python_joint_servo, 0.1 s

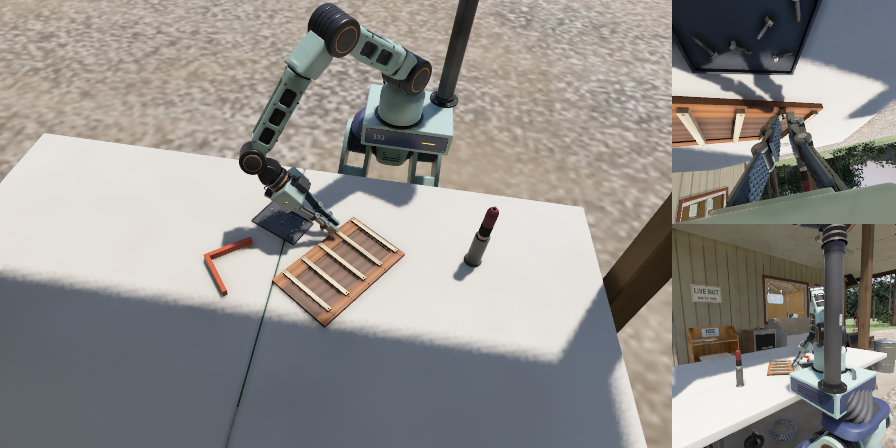R joints 38 49 -5 97 39 74 24, 420 -145 44, 2 73 -69, -100 3 -1, 12. Torso joints 280. Base. Camera 1290 -49 1035, -66 -6 -75, -15 99 5
arm.servo_j([0.667, 0.850, -0.095, 1.698, 0.677, 1.296, 0.414])
arm.gripper.move(0.012)
torso.move(0.280)
base.move(0.000, 0.000, 0.000)

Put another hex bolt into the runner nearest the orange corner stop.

arm.servo_j([0.655, 0.844, -0.103, 1.634, 0.620, 1.358, 0.421])
